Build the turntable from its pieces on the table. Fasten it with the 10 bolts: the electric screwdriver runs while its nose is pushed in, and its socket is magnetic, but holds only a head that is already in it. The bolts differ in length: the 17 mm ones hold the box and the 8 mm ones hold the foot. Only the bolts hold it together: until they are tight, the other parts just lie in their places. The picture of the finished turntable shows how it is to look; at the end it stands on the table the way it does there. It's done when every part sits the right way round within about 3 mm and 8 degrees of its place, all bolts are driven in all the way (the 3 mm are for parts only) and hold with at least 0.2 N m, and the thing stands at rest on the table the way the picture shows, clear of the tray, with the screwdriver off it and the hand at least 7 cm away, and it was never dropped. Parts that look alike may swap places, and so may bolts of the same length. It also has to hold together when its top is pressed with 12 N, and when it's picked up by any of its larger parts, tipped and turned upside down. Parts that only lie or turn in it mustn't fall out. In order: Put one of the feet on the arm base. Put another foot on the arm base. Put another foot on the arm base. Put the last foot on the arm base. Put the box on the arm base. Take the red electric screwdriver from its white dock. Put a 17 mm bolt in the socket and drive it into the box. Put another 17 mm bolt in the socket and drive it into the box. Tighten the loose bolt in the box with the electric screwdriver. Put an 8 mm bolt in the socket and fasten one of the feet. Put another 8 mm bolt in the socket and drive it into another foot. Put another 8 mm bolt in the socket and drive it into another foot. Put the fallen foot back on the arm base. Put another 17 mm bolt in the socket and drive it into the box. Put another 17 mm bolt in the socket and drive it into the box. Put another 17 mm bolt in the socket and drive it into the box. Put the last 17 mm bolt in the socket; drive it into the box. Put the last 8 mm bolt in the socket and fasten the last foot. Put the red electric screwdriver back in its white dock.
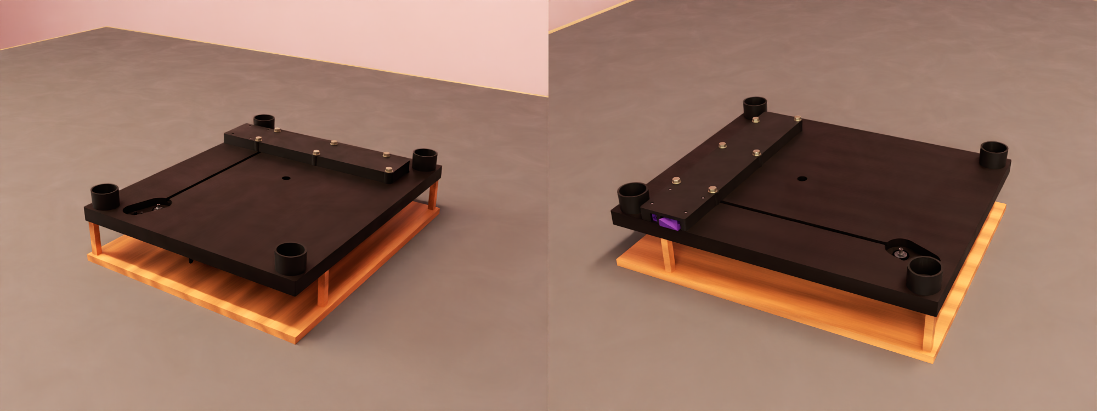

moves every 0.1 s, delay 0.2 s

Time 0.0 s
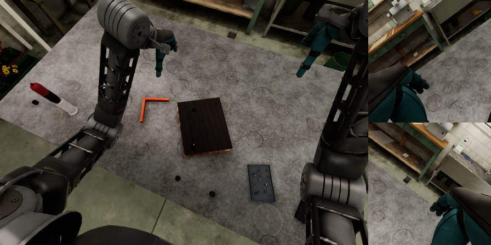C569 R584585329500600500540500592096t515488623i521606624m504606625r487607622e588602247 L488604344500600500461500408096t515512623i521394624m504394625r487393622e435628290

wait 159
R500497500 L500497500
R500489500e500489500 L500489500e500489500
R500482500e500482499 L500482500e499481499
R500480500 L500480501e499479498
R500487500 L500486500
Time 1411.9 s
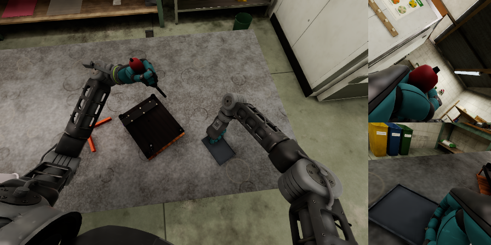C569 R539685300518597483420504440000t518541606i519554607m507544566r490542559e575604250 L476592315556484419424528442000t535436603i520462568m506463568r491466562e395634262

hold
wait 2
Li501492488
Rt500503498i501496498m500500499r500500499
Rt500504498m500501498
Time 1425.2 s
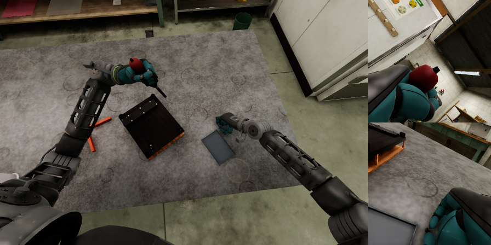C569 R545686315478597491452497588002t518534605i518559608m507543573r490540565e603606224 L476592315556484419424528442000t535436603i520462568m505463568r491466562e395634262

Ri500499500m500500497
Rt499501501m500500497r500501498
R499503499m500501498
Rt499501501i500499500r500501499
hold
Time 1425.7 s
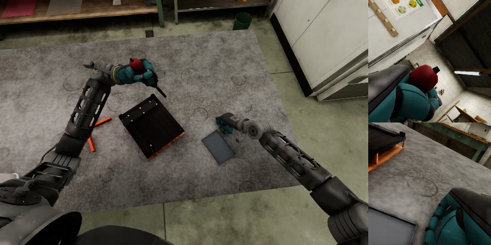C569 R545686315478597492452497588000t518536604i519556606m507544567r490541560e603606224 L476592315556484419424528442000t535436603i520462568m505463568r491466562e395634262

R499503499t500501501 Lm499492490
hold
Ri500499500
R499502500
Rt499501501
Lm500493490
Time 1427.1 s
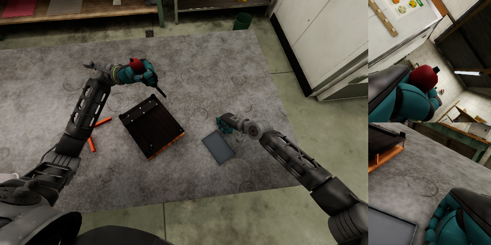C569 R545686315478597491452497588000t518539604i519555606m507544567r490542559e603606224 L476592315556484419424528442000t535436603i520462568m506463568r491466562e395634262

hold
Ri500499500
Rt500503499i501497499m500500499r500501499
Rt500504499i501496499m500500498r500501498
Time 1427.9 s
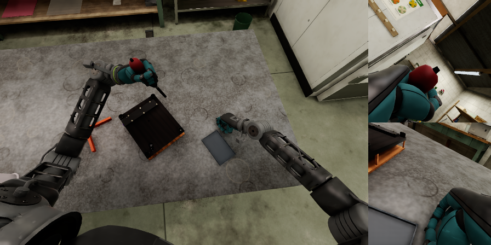C569 R545686315478597491452497588000t518540605i520553607m507544565r490543557e603606224 L476592315556484419424528442000t535436603i520462568m506463568r491466562e395634262

R500492501t501505498
R500492501i501495497
R500494501
Rt501505497
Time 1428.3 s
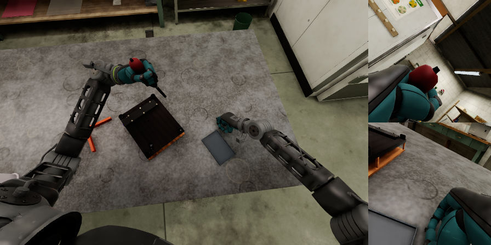C569 R544684315478597491452497588000t518540606i519553607m507545563r490543556e604605224 L476592315556484419424528442000t535436603i520462568m506463568r491466562e395634262

R500499500
Re501496502
hold
hold
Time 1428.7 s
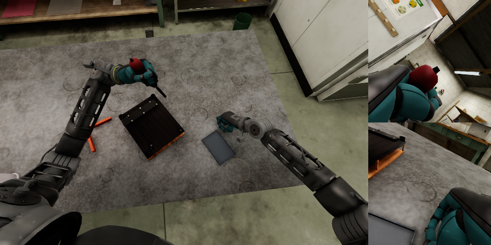C569 R544682315478597491452497588000t518540606i519553607m507545563r490543556e605604223 L476592315556484419424528442000t535436603i520462568m506463568r491466562e395634262

hold
Li502492489
hold
hold
hold
hold
Lm500492490
hold
hold
Li501491489
hold
Lr499492493
hold
hold
hold
hold
Lm499493490
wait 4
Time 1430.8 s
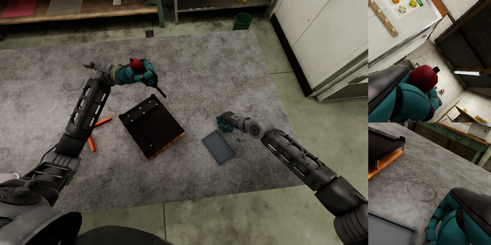C569 R544682315478597491452497588000t518540606i519553607m507545563r490543556e605603224 L476592315556484419424528442000t535436603i520462568m505463568r490466561e395634262

Lm500492490
hold
Li501492489
Lm501493490
hold
R500493500 Lr500491493
R501483500
R501470499498501503500 L505501496501500500500
R499459497496502507500 L513504489502500498500
R499458492495502511500 L522508481502500497500
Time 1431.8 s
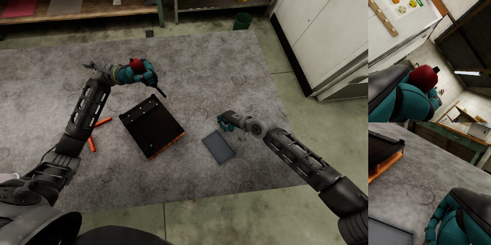C569 R545677315477597491452497588000t518540606i519553607m507545563r490543556e606602223 L476592315556484419424528442000t535436603i520462568m506463568r491466561e395634262

R500463489494503514500 L529511474502500496500
R500477487492503516500 L532512469503500496500
R498491488492503517500 L532511467504499496500
R497500489493504518500 L532511468503499496500
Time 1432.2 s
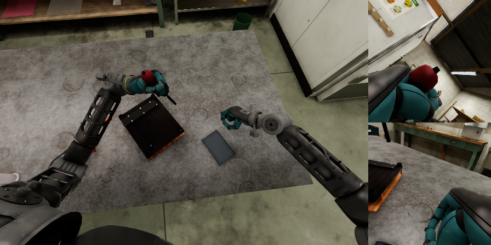C569 R544661311461591485456496590000t518540606i519553607m507545563r490543556e611598219 L486596306555483418425533442000t535436603i520462568m506463568r491466561e399638257

R497502489494504518500e499513487 L534511469503500495500
R499503489494504517500 L535511470503500495500
R500502489494504517500 L534511471503499496500
R498502488494504518500 L534512470504499496500
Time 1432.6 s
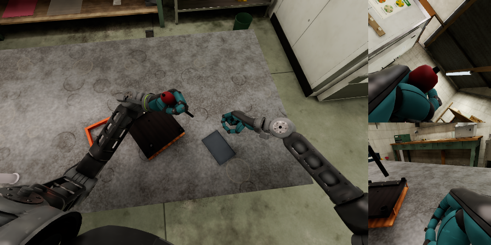C569 R541659306438575479462495593000t518540606i519553607m507545563r490543556e611603213 L500601292555482418428541444000t535436603i520462568m506463568r491466561e407643248

R497503488495504518500 L535511468504500496500e516506486
R498502487495504518500 L534512472503500496500i501492488e508503495
R498501487495504518500 L530514480502499497500m500492490e505501501
R498500489496503516500 L521515489502499498500e503500505
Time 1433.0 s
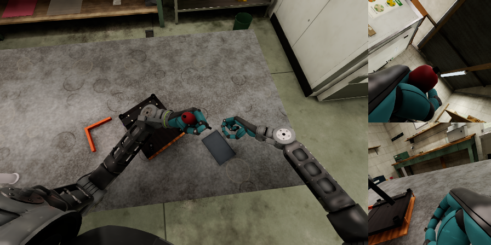C569 R540659301419555478470493595000t518540606i519553607m507545563r490543556e609609207 L515606279554482418432548445000t535436603i520462568m506463568r491466561e415646241

R498499492497502512500 L512513496r499491493e500499508
R498498496498502508500 L506508501
R499499499
hold
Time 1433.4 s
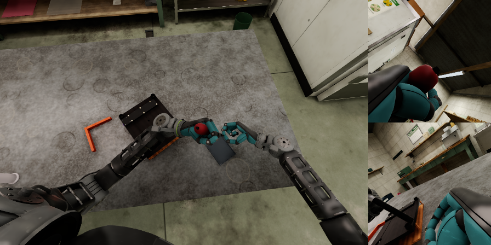C569 R539658296409536479475493597000t518540606i519553607m507545563r490543556e607615201 L523612275554481418434551445000t535436603i520462568m506463568r491466561e417646242

Ri501496498
hold
Lm499493490
hold
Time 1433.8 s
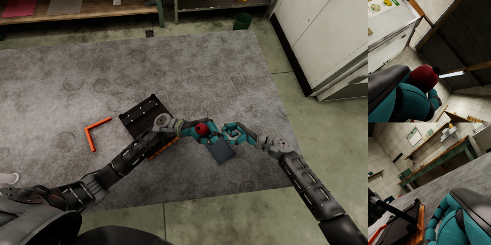C569 R539658296408534480476493597000t518541605i519553607m507545563r490543556e606616200 L524612275554481418434551445000t535436603i520462568m506463568r491466561e417646242

hold
hold
hold
Lm500492490
hold
hold
hold
Lm501493490
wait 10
Rt501505497
hold
Lm500492490
Li501492489
hold
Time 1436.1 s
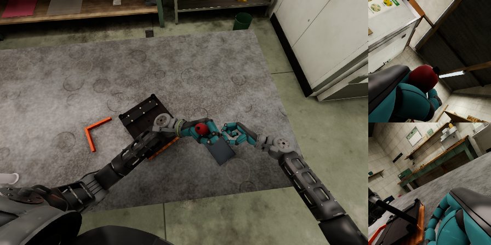C569 R539658296408534480476493597000t518541605i519553607m507545563r490543556e606616200 L523612275554482418434551445000t535436603i520462568m506463568r491466561e417646242

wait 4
R500500500500499500500
R500499500498496500500 Lr499491494
R499499501495492499500
R499498503493489499500
R498498503492487499500
R498498502491486498500 Lm499493490
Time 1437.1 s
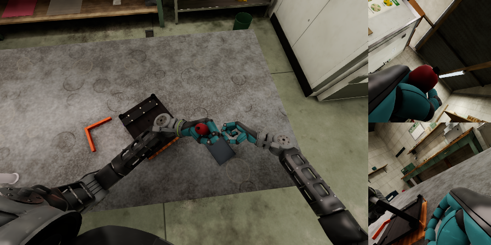C569 R538658296410533471468498595000t518541605i519553607m507545563r490543556e606615203 L524612275554481418434551445000t535436603i520462568m506463568r490466562e417646242

R498499501491485498500
R499499501491485499500 Lr499492493
R499499502491486499500
R498499501491486498500e486492531
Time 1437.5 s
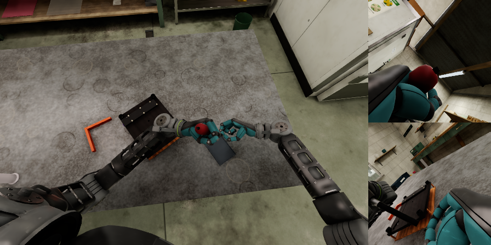C569 R538657296420530449449511586000t518541605i519553607m507545563r490543556e603613215 L524612275554481418434551445000t535436603i520462568m505463568r490466562e417646242

R498499501491486498500 Lm500493490
R498499502491485498500
R498500502491486499500
R498500501493489499500 Li502492489m501493490
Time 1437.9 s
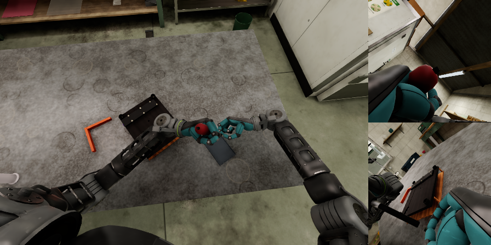C569 R538657295433523430433523571000t518540605i519553607m507545563r490543556e597611228 L524612275554481418434551445000t535436603i520462568m505463568r490466562e417646242

R499499500495492499500
hold
hold
hold
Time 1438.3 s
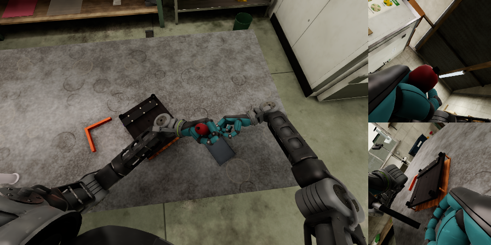C569 R538656295444516419424530558000t518540605i519553607m507545563r490543556e588609238 L524612275554481418434551445000t535436603i520462568m506463568r490466562e417646242

hold
hold
hold
Li501492489r500491493
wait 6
Lm500493490
hold
hold
hold
hold
hold
Li500491489
Lm499493490
Lr499492493
hold
hold
Lt500498498i502492488
R499497501500500499500 Lm500493490
R499494501
R500494501
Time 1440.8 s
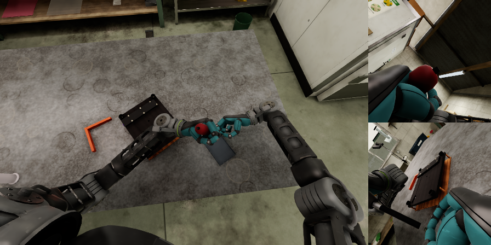C569 R538656295444516418424530558000t518540605i519553607m507545563r490543556e588609239 L523612275554482418434551445000t535436603i520462568m505463568r490466562e417646242

R500496501 Lt499499500m501492490
hold
hold
R499500500
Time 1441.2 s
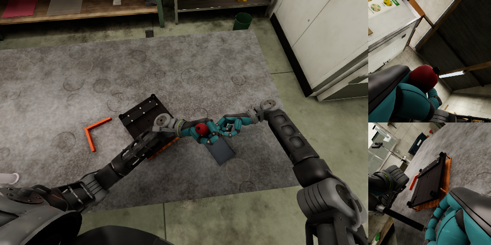C569 R538654295445517418424531558000t518540605i519553607m507545563r490543556e589608238 L524612275554482418434551445000t535436602i520462568m505463568r490466561e417646242

R498499500
hold
R499499501t502506497
R499499501
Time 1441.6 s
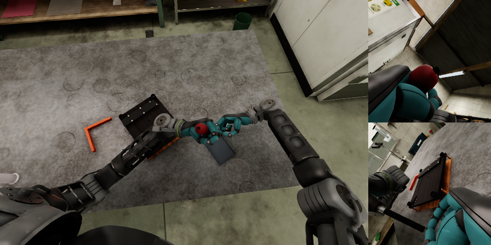C569 R537654295445517418424531558000t518540605i519553607m507545563r490543556e589608238 L523612275554482418434551445000t535436603i520462568m506463568r491466561e417646242

hold
R500498499
R501498499
R500499500 Lm500493490
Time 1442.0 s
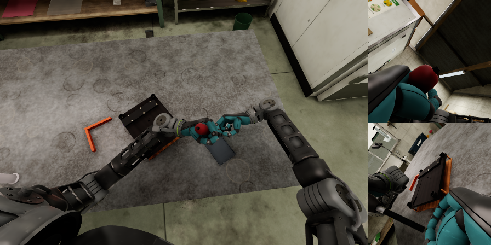C569 R537653296444517419424531558000t518541606i519553607m507545563r490543556e589608238 L523612275554482418434551445000t535436603i520462568m506463568r491466561e417646242

R498500501
R498500500
R500500499
R500500499 L500500500500501500500
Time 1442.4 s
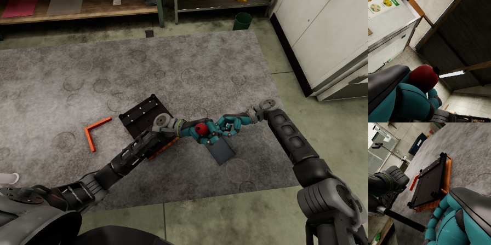C569 R537653296444517418424531558000t518541606i519553607m507545563r490543556e589608238 L523612275554482418434551445000t535436603i520462568m506463568r491466561e417646242

R499500501
R499500500 Li501491489m499493490
R500499499 Lr499491494
L501500500
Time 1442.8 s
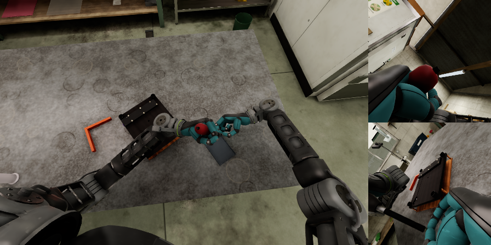C569 R537654296445517418424531558000t518541606i519553607m507545563r490543556e589608238 L523612275554482418433551445000t535436603i520462568m506463568r491466561e417646243

R499500500
R499500500
R500499499
Lm500493490
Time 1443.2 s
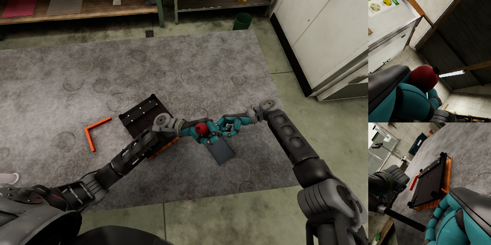C569 R537654295444517418424531558000t518541606i519553607m507545563r490543556e589608238 L523612275554482418433551445000t535436603i520462568m505463568r490466562e417646243

R500500500
Lt499498499r500492493
Lm501493490
Lt499497498
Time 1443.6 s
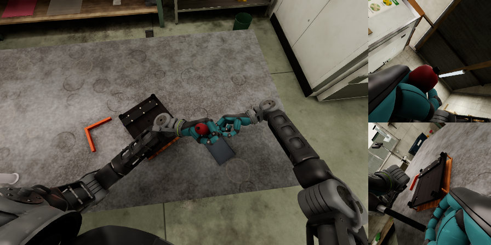C569 R537654295444517419424531558000t518541606i519553607m507545563r490543556e589608238 L523612275554482418433551445000t535436603i520462568m505463568r490466562e417646243

Lt500498499
hold
Lt500499499
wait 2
R500500500502503500500 Lt499498499
R500500500505508501500e516501484 Lr499492493
R501500499507512502500 Lm500493490
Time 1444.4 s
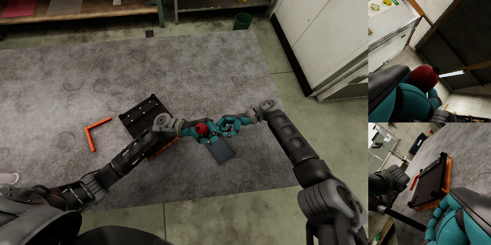C569 R537654295444517419425530558000t518541606i519553607m507545563r490543556e589608238 L523612275554482418433551445000t535436602i520462568m506463568r491466562e417646243

R502500499507513503500
R501500500507513503500 Lt499499499i501492488
R500500500507513503500
R501499499508513502500
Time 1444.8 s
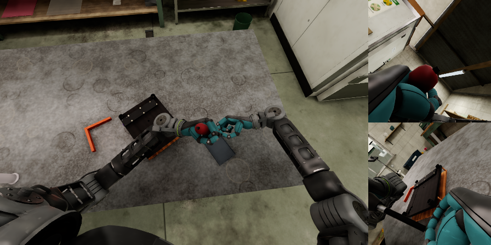C569 R537654295431522431435522572000t518541606i519553607m507545563r490543556e596610229 L523612275554482418433550445000t535436602i520462568m506463568r491466562e417646243

R502499499508513502500
R501500499507513503500e511504475
R500500500507513503500
R500500499507512502500
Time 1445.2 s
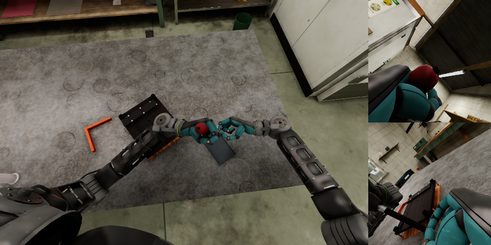C569 R536654296419527448449511585000t519541606i519553607m507545563r490543556e602612218 L523612275554482418433550445000t535436602i520462568m506463568r491466561e417646243

R501500499507512502500t501506496
R501500499507513503500 Lm499493490
R500501499508513503500
R499501499508513503500e496514474
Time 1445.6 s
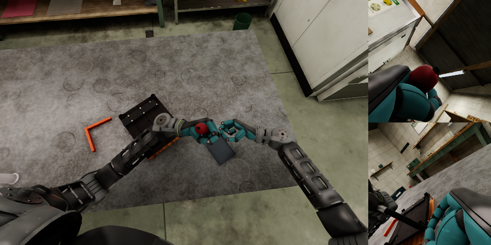C569 R536654296410528467466500594000t519541606i519553607m507545563r490543556e605614208 L523612275554482418433550445000t535436602i520462568m506463568r491466561e417646243

R500501499507513503500e491518473
R499500499507512503500e488519473
R499500499508512503500 Lm500492490
R500500500508512503500e485517476
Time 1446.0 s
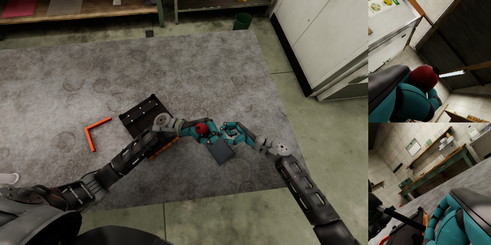C569 R536654297404527488484488598000t519541606i519553607m507545563r490543556e604620196 L523612275554482418433550445000t535436602i520462568m505463568r491466561e417646243

R500500499507513502500e481519475
R500500499507513502500 Lm501492490
R500500498508513503500
R500500499508512503500e470521477
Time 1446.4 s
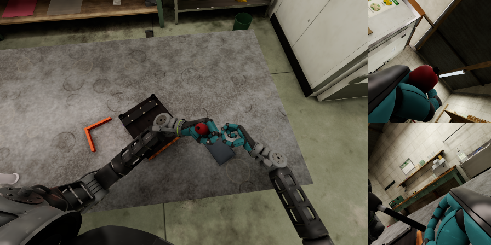C569 R536654297403524509503476597000t519541606i519553607m507545563r490543556e598627186 L523612275554482418433550445000t535436602i520462568m505463568r491466561e417646243

R499500499507512503500
R499500499505509502500t500506496
Lr499491494
hold
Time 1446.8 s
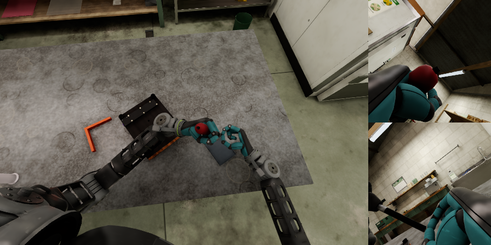C569 R536653297406518528521467592000t519541606i519553607m507545563r490543556e586635176 L523612275554482418433550445000t535436602i520462568m506463568r491466561e417646243

Li501491489
hold
hold
hold
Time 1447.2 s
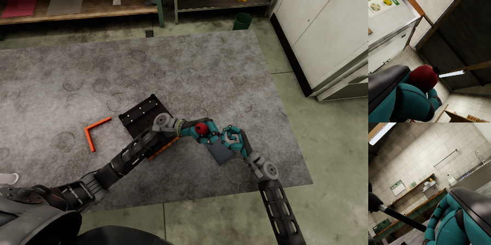C569 R536653297406518530523465591000t519541606i519553607m507545563r490543556e584636174 L523612275554482418433550445000t535436602i520462568m506463568r490466562e417646243

hold
hold
Lm500493490
R500501500 Lr500491493
R501502500
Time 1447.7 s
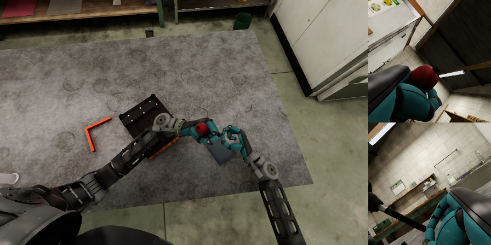C569 R536653297406518530523466591000t519541606i519553607m507545563r490543556e584636174 L523612275554482418433550445000t535436602i520462568m506463568r490466562e417646243

hold
R501502501
R501502501
R501501501
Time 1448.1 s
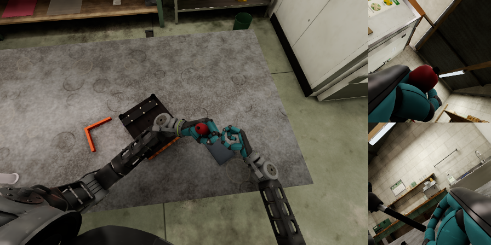C569 R536654297406518530523466591000t519541606i519553607m507545563r490543556e584636174 L523612275554482418433550445000t535436602i520462568m506463568r491466562e417646243

hold
hold
Lt500498499
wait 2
Lt499497499r499492493
R500500500
R501502501
R502503501t500506496 Li502492488m499492490
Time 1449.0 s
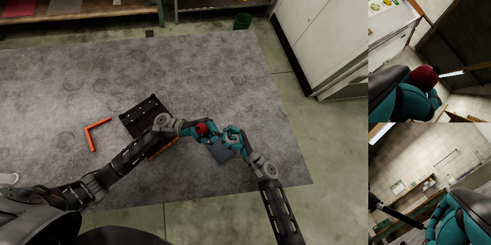C569 R536654297406518530523466591000t519541605i520552607m507545563r490543556e584637175 L523612275554482418433551445000t535436602i520462568m506463568r491466562e417646243

R503504500t500505498i501496498
R504504500
R502503500i500496498 Lt499499499
R500500500
